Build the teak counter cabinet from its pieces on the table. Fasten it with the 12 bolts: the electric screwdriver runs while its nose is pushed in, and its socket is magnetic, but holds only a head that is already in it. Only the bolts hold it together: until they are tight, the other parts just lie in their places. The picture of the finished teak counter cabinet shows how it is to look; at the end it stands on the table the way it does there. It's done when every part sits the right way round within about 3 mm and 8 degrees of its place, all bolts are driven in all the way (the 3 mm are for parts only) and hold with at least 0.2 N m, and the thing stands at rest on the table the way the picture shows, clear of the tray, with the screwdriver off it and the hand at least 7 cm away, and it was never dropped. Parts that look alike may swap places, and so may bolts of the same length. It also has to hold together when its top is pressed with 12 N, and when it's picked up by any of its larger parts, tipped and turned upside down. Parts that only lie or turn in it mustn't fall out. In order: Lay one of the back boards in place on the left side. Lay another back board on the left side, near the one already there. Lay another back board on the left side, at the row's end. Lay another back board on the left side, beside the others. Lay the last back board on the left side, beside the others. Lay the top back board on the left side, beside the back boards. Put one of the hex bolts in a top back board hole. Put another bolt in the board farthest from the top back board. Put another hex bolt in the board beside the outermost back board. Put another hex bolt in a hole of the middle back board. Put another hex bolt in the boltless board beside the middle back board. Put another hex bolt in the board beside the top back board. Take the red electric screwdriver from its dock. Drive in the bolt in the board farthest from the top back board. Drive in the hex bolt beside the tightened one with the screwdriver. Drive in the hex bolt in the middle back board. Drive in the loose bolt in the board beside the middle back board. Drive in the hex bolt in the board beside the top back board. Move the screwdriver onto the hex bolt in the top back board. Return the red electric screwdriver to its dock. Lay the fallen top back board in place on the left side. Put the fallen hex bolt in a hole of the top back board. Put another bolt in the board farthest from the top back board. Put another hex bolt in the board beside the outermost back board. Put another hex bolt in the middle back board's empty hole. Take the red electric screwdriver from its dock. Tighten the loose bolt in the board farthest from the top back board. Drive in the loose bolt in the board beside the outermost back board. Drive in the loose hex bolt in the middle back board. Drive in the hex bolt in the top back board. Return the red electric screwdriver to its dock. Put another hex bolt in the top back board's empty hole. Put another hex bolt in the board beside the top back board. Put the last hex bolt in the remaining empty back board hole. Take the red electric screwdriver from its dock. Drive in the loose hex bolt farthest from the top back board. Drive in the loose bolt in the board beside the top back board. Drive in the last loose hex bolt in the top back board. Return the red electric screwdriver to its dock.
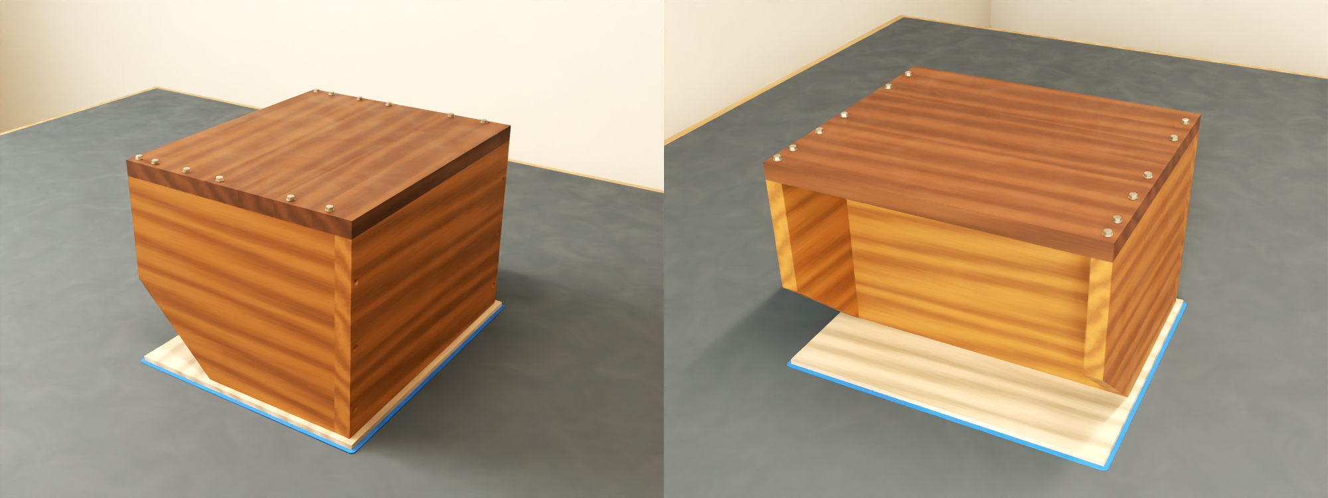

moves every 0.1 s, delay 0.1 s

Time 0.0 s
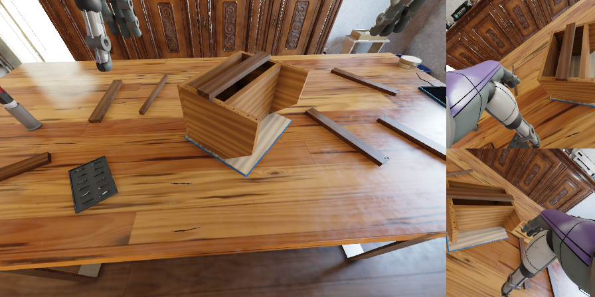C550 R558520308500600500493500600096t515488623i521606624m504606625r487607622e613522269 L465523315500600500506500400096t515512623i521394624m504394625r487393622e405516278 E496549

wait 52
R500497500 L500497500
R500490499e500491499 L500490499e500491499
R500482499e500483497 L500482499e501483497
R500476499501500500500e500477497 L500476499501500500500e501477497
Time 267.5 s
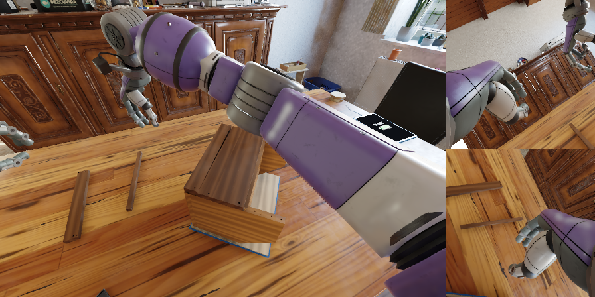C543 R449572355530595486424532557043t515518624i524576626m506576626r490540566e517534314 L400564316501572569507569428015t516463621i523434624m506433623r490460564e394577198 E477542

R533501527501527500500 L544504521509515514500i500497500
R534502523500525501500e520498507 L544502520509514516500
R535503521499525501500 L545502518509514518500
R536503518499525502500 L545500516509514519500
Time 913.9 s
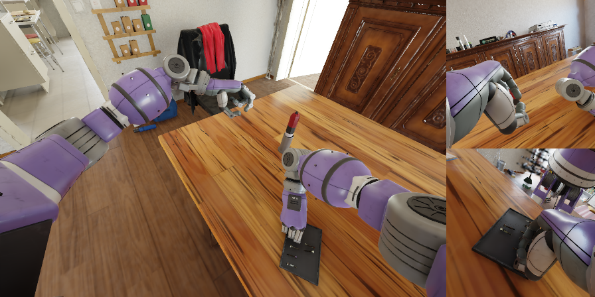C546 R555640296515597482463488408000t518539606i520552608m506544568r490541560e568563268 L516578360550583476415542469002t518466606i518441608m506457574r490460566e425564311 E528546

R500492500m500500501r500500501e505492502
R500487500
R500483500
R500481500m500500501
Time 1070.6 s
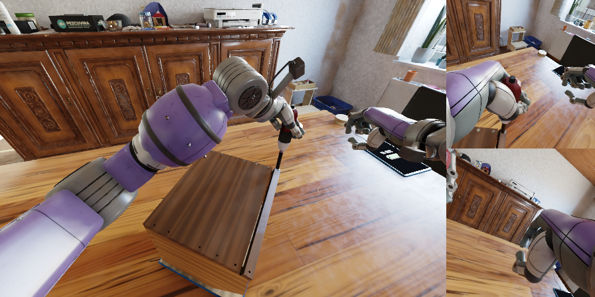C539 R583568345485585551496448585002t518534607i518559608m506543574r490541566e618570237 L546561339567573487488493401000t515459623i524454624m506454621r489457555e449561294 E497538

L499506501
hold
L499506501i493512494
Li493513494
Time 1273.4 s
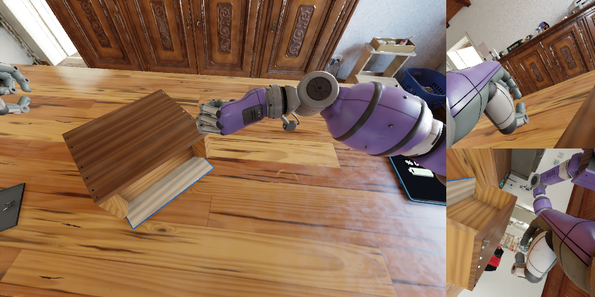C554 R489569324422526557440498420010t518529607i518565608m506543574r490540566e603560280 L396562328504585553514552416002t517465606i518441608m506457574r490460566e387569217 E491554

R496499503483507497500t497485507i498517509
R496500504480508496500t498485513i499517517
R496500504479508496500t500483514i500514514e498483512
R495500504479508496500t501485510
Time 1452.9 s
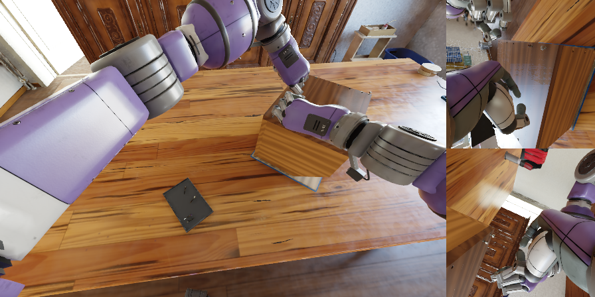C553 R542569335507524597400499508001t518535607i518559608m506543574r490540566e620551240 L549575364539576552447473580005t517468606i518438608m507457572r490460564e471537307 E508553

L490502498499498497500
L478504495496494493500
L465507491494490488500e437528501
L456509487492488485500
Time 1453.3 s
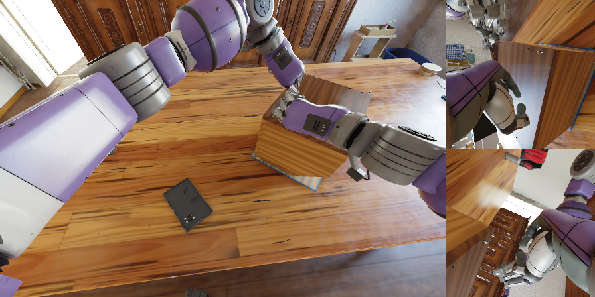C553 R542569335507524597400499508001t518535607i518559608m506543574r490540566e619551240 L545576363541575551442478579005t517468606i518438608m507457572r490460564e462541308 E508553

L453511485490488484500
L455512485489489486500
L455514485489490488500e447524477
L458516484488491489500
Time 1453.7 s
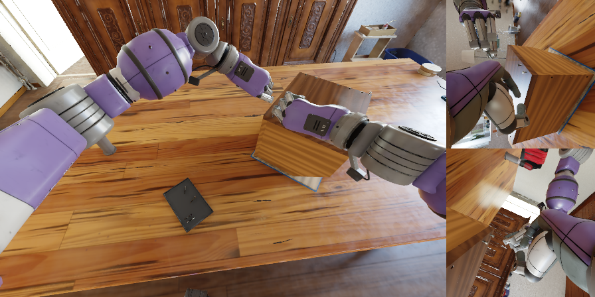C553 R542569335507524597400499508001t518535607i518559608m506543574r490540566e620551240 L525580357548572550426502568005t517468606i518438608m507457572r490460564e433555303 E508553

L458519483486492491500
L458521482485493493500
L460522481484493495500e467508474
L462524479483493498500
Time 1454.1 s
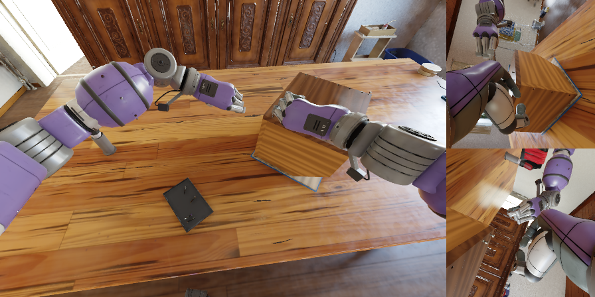C553 R542569335507524597400499508001t518535607i518559608m506543574r490540566e620551240 L507588349552575542420525555005t517468606i518438608m507457572r490460564e415563291 E508553

L464527478482494501500
L467529478482495503500
L469530478482495506500
L473531477482495509500
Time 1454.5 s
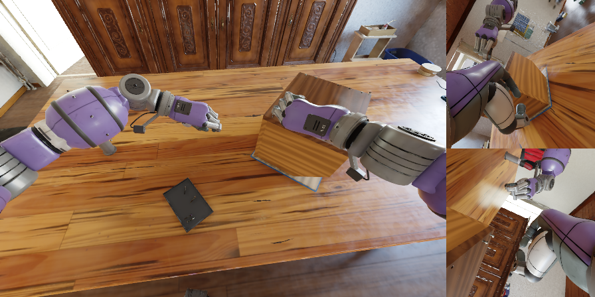C553 R542569335507524597400499508001t518535607i518559608m506543574r490540566e620551240 L491600339548584526415537538005t517468606i518438608m507457572r490460564e403565281 E508553

L477531478483496511500
L479532478483496513500
L481533478483495515500e495495499
L485534478484495516500
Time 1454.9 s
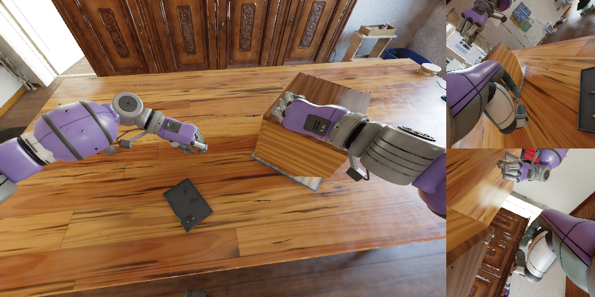C553 R542569335507524597400499508001t518535607i518559608m506543574r490540566e620551240 L479615328533594505408531523005t517468606i518438608m507457572r490460564e399564277 E508553

L487536477484495518500
L490531481487495517500
L493522486491497512500
L496513491494498507500
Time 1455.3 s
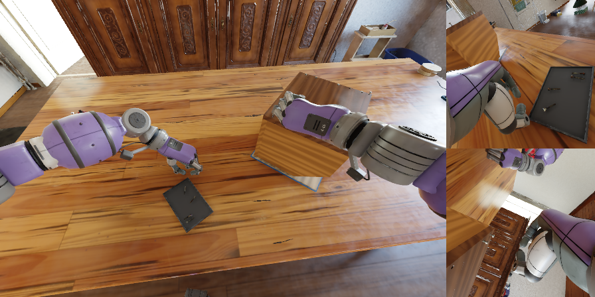C553 R542569334507524597400499508001t518535607i518559608m506543574r490540566e620551240 L472629318509598484401511510005t517468606i518438608m507457572r490460564e399564278 E508553

L498506496497499504500
hold
hold
hold
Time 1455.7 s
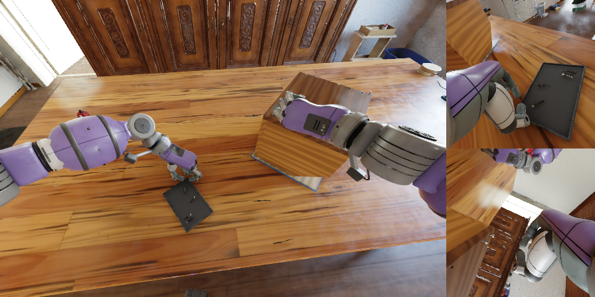C553 R542569335507524597400499508001t518535607i518559608m506543574r490540566e620551240 L471633316503598479400504508005t517468606i518438608m507457572r490460564e400564278 E508553

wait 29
L499501499t500498499i500501499r500500499
L499503496i500502499m500500498r500499498
L498505492m500500497r500499497
L497507488t500499500
L498508488t500499500i500501500m500499498r500500498
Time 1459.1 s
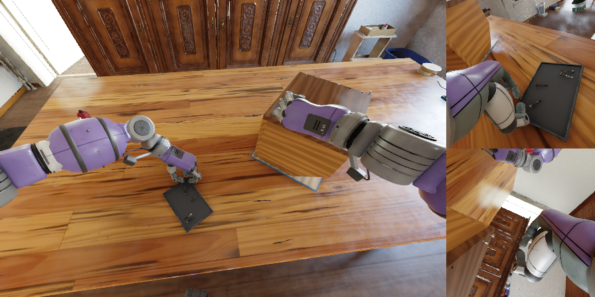C553 R542569335507524597400499508001t518535607i518559608m506543574r490540566e620551240 L471634314503598479400504508003t517466605i518439607m507457570r490459562e399565277 E508553

L499508490i500501500
L499507494t500499500i500501500m500500499
L499506498t500499500i500501500m500500499
L500506499i500501500
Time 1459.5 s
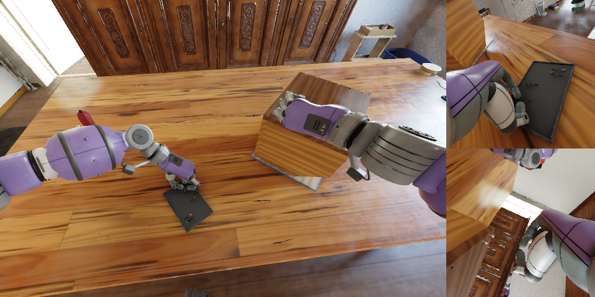C553 R542569335507524597400499508001t518535607i518559608m506543574r490540566e620551240 L470637310503598479400504508002t517465605i518441607m507456568r490459560e398565275 E508553

L500504500t500499500i500501500
L500503500500499500500t500499500i500501500
Lt500501501i500500501m500501506r500501506
Lt500502502i500499501
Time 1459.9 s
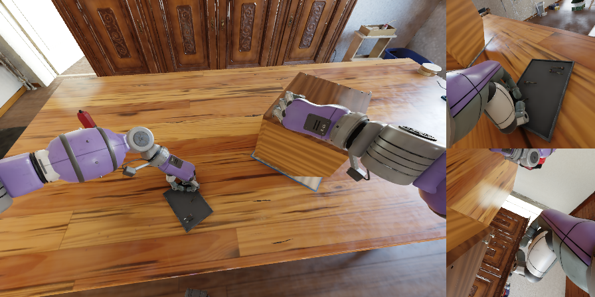C553 R542569335507524597400499508001t518535607i518559608m506543574r490540566e620551240 L470639310503598479400505507000t518464605i518442607m507456567r490459560e398566275 E508553

Lt500503502
Lm500500502
Lt499503502
Lt499500502i500502500
Lt499497501i500505500
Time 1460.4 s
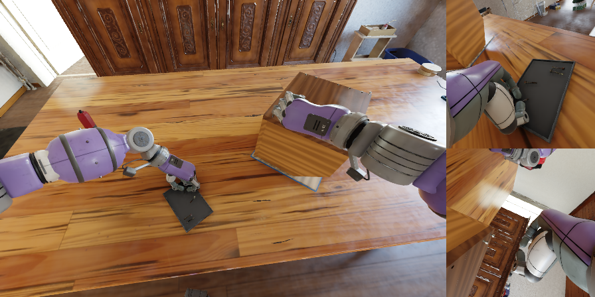C553 R542569335507524597400499508001t518535607i518559608m506543574r490540566e620551240 L470639310503598479400505507000t518464605i518441608m507457574r490460566e398566275 E508553

Lt500497501
Li501505500
L500499500t500499501i501505500
Le500498502
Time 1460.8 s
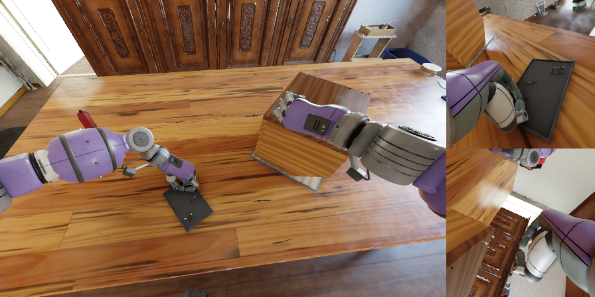C553 R542569335507524597400499508001t518535607i518559608m506543574r490540566e620551240 L470639310503598479400505507000t518461605i519446608m507457574r490460566e398566275 E508553

L500502500t500497501i500502500
L500503500t500499499i500501499r500500499
Li500502499m500500498r500500497
Lm500500497
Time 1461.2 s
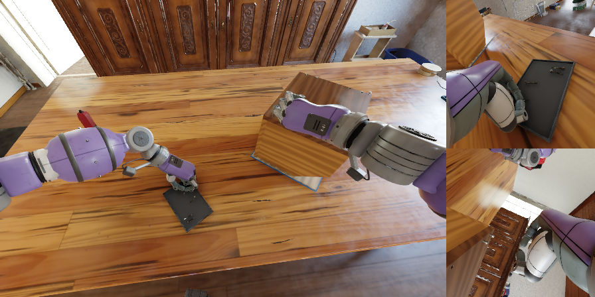C553 R542569335507524597400499508001t518535607i518559608m506543574r490540566e620551240 L470639310503598479400505507000t518461606i519448608m507457574r490460566e398565275 E508553

Lm500500497r500500497
L499501500i500501500m500500497r500499497
L499498500t500499500
L500493500m500499498
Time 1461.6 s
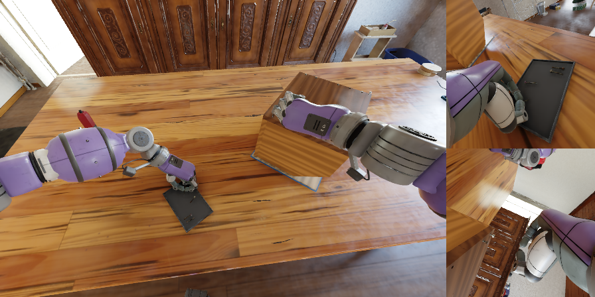C553 R542569335507524597400499508001t518535607i518559608m506543574r490540566e620551240 L470638310503598479400505507000t518462606i519448608m507457570r490459562e398565275 E508553

L500488499t500498499m500499500
L500484499r500500501
L500481500
L500484500
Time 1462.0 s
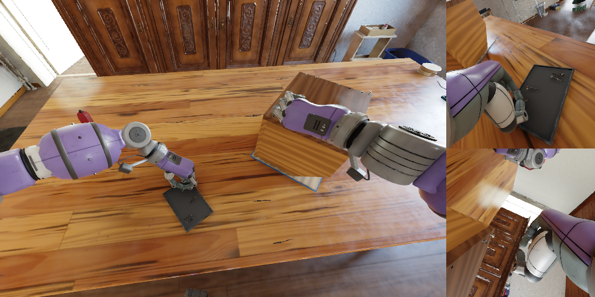C553 R542569335507524597400499508001t518535607i518559608m506543574r490540566e620551240 L470633309503598479400504507000t518461606i519448608m507456569r490459561e396563275 E508553

L500488500
L500493500m499500501
hold
hold
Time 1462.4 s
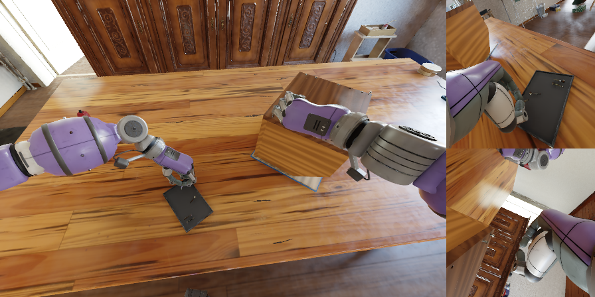C553 R542569335507524597400499508001t518535607i518559608m506543574r490540566e620551240 L470628309503598479400504507000t518461606i519448608m506456570r490459562e395561275 E508553

hold
Lr500500501
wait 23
L501499500501501500500
L503498500501501499500
L506496500502502499500
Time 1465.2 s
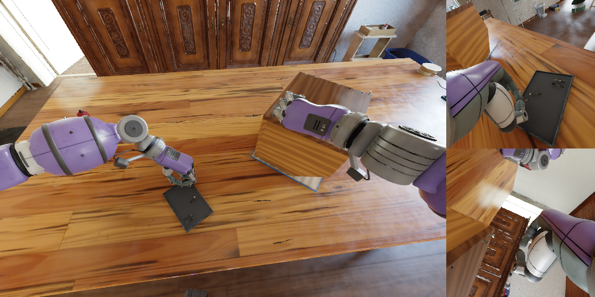C553 R542569335507524597400499508001t518535607i518559608m506543574r490540566e620551240 L470628309503598480400505508000t518461606i519448608m506456570r490459563e395561275 E508553

L509495500504503498500
L512493501505504497500
L516490500506505497500e502497505
L519488501508506496500
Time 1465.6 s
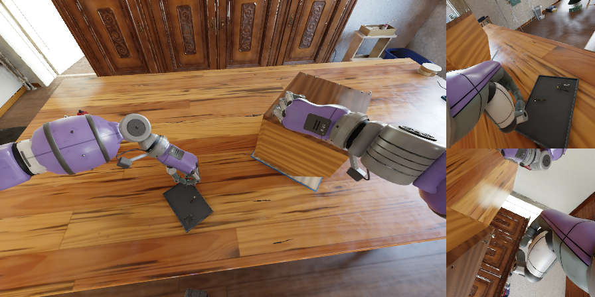C553 R542569335507524597400499508001t518535607i518559608m506543574r490540566e620551240 L474625310505599486401507513000t518461606i519448608m506456570r490459563e396561275 E508553

L522486501510507495500
R500500501499500500500 L525484501511508495500
R500500502498500501500 L528482502512509494500
R501501504497501502500 L528482503512509493500
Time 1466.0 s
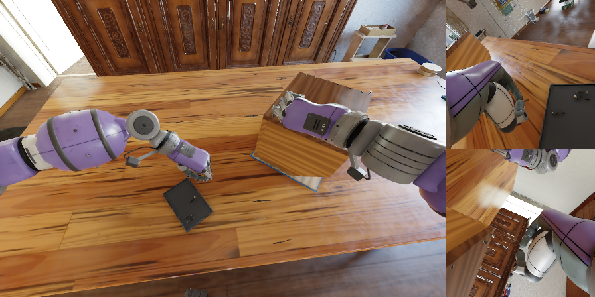C553 R542569335507525597400499508001t518535607i518559608m506543574r490540566e620550240 L485619311511599500404511526000t518461606i519448608m506456570r490459563e398561278 E508553

R501502505495501503500 L529482503512509493500
R501502506492501504500 L529481502512509493500
R501502507490501505500 L530480502512510492500
R502503508489501506500 L529481503512510492500
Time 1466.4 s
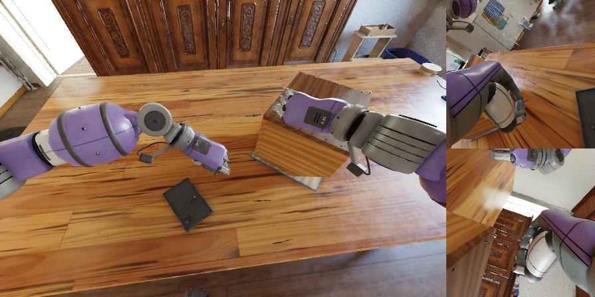C553 R542570337507534594401495510001t518535607i518559608m506543574r490540566e619548242 L498610312523596516410515541000t518461606i519448608m506456570r490459563e402563282 E508553

R503503510488502507500 L529481505512509492500e514501511
R503504510487502508500 L529481505512509492500
R504504510485502509500 L529481505512509491500
R505504510485501509500 L530481505512509490500
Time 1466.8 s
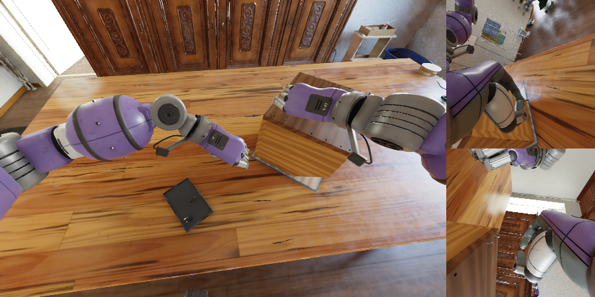C553 R544573341505552585402486514001t518535607i518559608m506543574r490540566e619544246 L511602315538588528419516557000t518461606i519448608m506456570r490459563e408564286 E508553

R506503509485501509500 L531480505512509490500
R507503507485502510500 L530481505512509490500
R507503506486502510500e499481507 L528482505512508490500
R508502505486501510500 L527482506512508490500e518503508
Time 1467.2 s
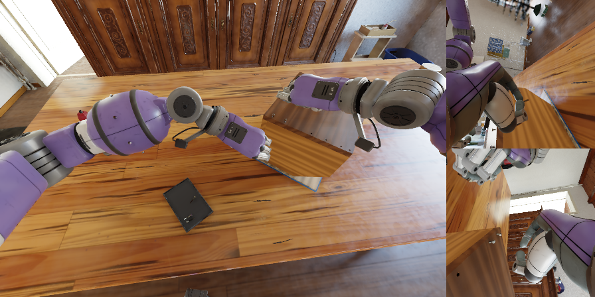C553 R546575344498570572405476521001t518535607i518559608m506543574r490540566e618536250 L525593318555575537430516570000t518461606i519448608m506456570r490459563e416566290 E508553

R510502504486501511500 L527481507512508490500
R510502502486501511500 L528481507511507490500
R510504500486501511500 L529483506511507490500
R511502499487500512500 L528481507511507490500
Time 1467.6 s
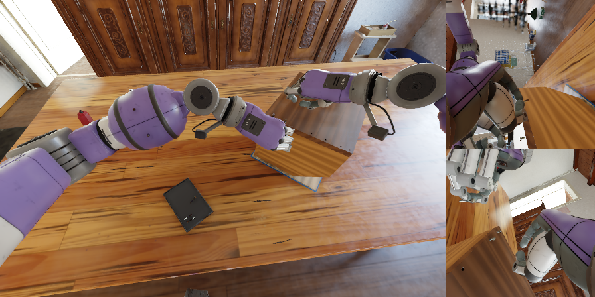C553 R550576345487582556410467528001t518535607i518559608m506543574r490540566e618533252 L538584321569559542441512580000t518461606i519448608m506456570r490459563e425568294 E508553

R513502498486500512500 L528481507512507489500
R513502497487500512500 L527482507512506489500
R511501496489500511500 L524485507510505490500
R511501495490499509500 L521486507509505491500
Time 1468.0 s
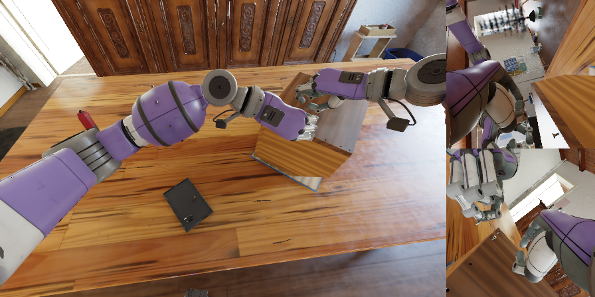C553 R555577343472588539417457536001t518535607i518559608m506543574r490540566e618538251 L551575324581540543451506587000t518461606i519448608m506456570r490459563e435571296 E508553

R510501496492499508500 L518489506508504493500
R508501497493500507500 L515491505506503494500
R506501497494500505500 L512492504504502495500
R504500498496499503500 L507494502503501497500
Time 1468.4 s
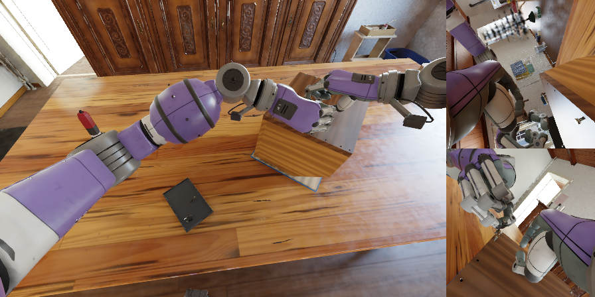C553 R559578341461588528422453541001t518535607i518559608m506543574r490540566e618540250 L559570326587526541457502590000t518461606i519448608m506456570r490459563e444573296 E508553

R503501498498499502500 L504497502503500498500
R502500499499500502500 L502499501
R501500499 L501500500
hold
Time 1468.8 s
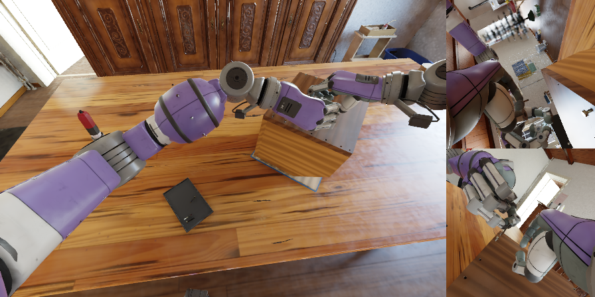C553 R560578341458587525423451541001t518535607i518559608m506543574r490540566e618541250 L560568327588523542457500590000t518461606i519448608m506456570r490459563e447573296 E508553

R500500500
hold
L500500500500501500500
hold
hold
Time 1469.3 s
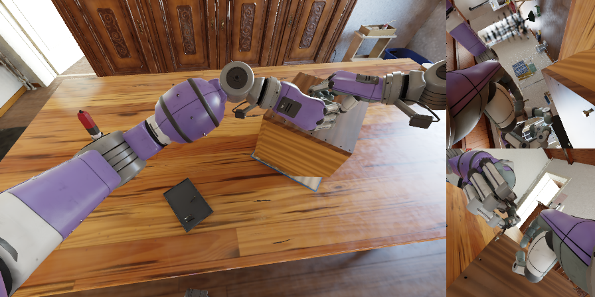C553 R560578340458587525423451541001t518535607i518559608m506543574r490540566e618541250 L560568327588523541458500591000t518461606i519448608m506456570r490459563e447573296 E508553

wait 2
E497500
E483499
E464498
E454498
E462498
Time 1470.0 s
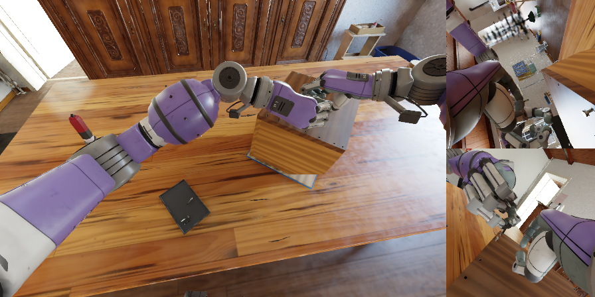C553 R553578344457587523421451537001t518535607i518559608m506543574r490540566e616541257 L554568330586523546453500588000t518461606i519448608m506456570r490459563e443573293 E505552

hold
hold
hold
hold
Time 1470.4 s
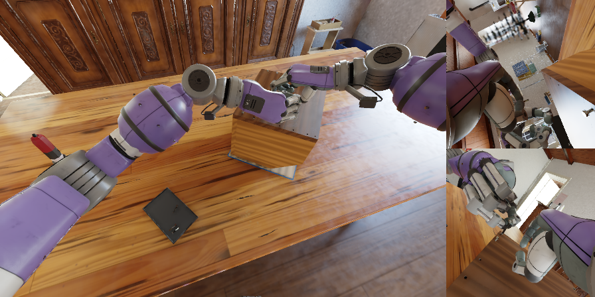C553 R538578349454587517417451526001t518535607i518559608m506543574r490540566e612541272 L541569336579523557442500581000t518461606i519448608m506456570r490459563e436574285 E498552

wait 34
L500501500t500499500
L500503500m500500501
L500506500e498500500
L500508499
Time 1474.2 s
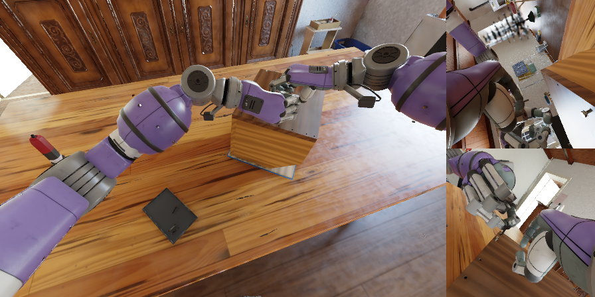C553 R538578350454587517417451526001t518535607i518559608m506543574r490540566e612541272 L541569336579523557442500581000t518461606i519448608m506456570r490459563e435574284 E497552

L500511499
L500514499m500500501
L500515499
L500516499r500501501
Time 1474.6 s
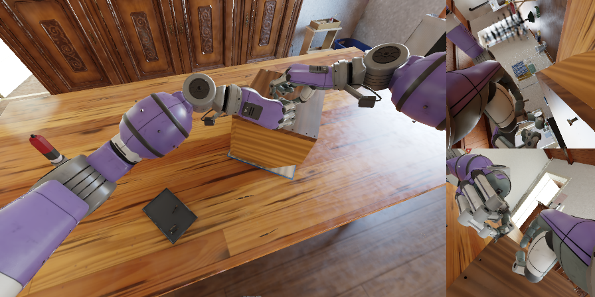C553 R538578350454587517417451526001t518535607i518559608m506543574r490540566e612541272 L541574336579523557442500581000t518461606i519448608m506456571r490459563e435576283 E497552

L500514499
L500512498
L499509499
L499506500
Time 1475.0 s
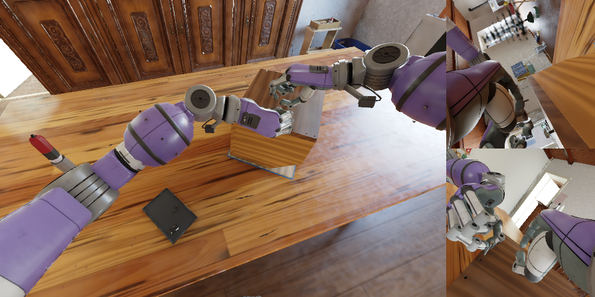C553 R538578350454587517417451526001t518535607i518559608m506543574r490540566e612541272 L541580335579523557442500581000t518461606i519448608m506456571r490460564e436579281 E497552

L500504500
hold
hold
hold
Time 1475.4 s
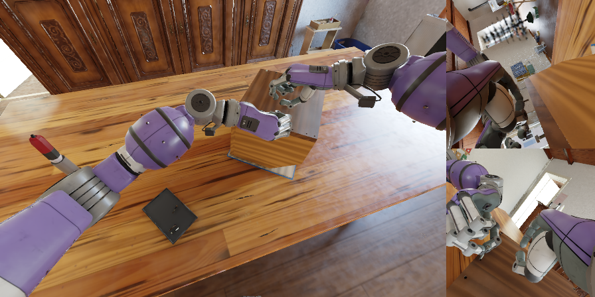C553 R538578350454587517417451526001t518535607i518559608m506543574r490540566e612541272 L541582335579523557441500581000t518461606i519448608m506456571r490460564e436580280 E497552

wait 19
L499501500
L499502501
hold
L500501501
hold
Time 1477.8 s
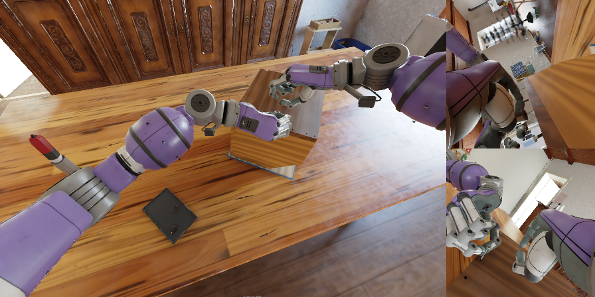C553 R538578350454587517417451526001t518535607i518559608m506543574r490540566e612541272 L540582336579523557441500581000t518461606i519448608m506456571r490460564e436580280 E497552

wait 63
L499501500
L499502500
L499503500
hold
